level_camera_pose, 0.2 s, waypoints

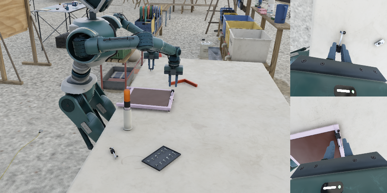R 176 661 1662, 0 100 0, 99 0 -16, 26. L 51 696 2096, 0 100 0, 100 0 -4, 16. Base. Camera 738, 0 41 91, 100 -1 0
R544665666500600500599500484026 L513674774500600500600500496016 B500500500

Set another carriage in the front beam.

L513667774500600500600500496000
